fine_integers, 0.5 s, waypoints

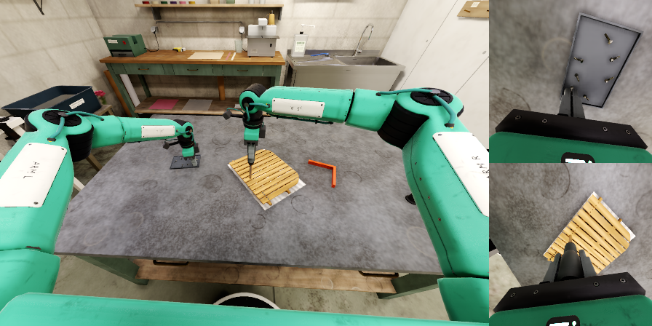R 628 2 194, 0 0 -100, 100 -7 0, 34. L 735 294 15, 1 -5 -100, 98 21 0, 2. Base. Camera 138 5 602, 72 4 -69, 5 -100 0
62762,219,19382,22954,21409,53,3444,73537,29435,1547,19498,24122,-493,166,0,0,0

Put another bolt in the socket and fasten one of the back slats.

62762,219,19182,22960,21405,99,2451,73533,29374,1297,19498,24026,-557,29,1,9,8
